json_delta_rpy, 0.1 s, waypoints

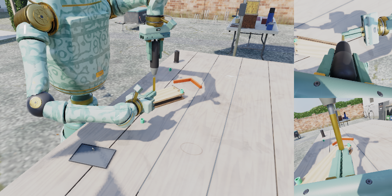R 476 -55 150, 14 99 0, 99 -14 0, 2. L 476 -47 315, 0 1 -100, -57 -82 0, 36. Base. Camera 811 -804 577, -38 79 -48, 90 44 0

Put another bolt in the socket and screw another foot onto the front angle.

{"right": {"position": {"x": -0.1, "y": 0.0, "z": 1.0}, "rotation": {"roll": -0.4, "pitch": 0.1, "yaw": -0.1}, "grip": 0.14}, "left": {"position": {"x": -0.1, "y": -0.3, "z": 0.5}, "rotation": {"roll": -0.5, "pitch": -0.2, "yaw": -0.1}, "grip": 0.23}, "base": {"forward": 0.2, "left": 0.6, "turn_left": 0.0}}
